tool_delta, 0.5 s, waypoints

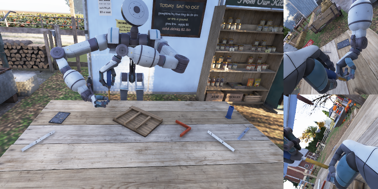R -208 587 1089, 99 -8 -9, -8 12 -99, 0, tips 24 50 133, 28 65 135, 9 55 82. L -214 447 1092, 11 99 -11, 95 -7 30, 22, tips 22 -30 153, 34 -73 154, 10 -72 155. Base. Camera 750, 2 43 90, 100 -5 0

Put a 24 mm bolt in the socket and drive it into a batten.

R499500500500500500500t501503498i500498500m500500500 L499500497500500500485t502474493i497514494m499511495
